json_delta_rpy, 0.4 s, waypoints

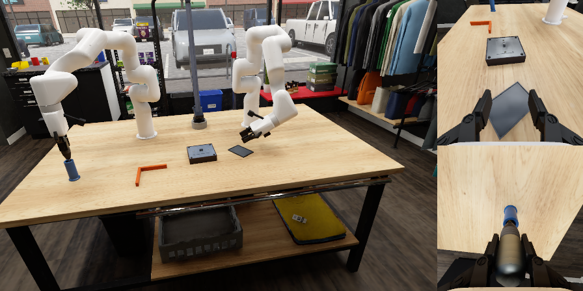R 463 -617 178, 0 0 -100, 99 16 0, 36. L 396 199 88, -9 -87 -48, -100 10 0, 60. Camera 1522 -112 629, -88 14 -45, 17 98 -4

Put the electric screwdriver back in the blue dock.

{"right": {"position": {"x": -0.1, "y": -1.0, "z": -9.0}, "rotation": {"roll": -0.1, "pitch": -0.1, "yaw": -0.1}, "grip": 0.00}, "left": {"position": {"x": 0.1, "y": 0.1, "z": 0.1}}}
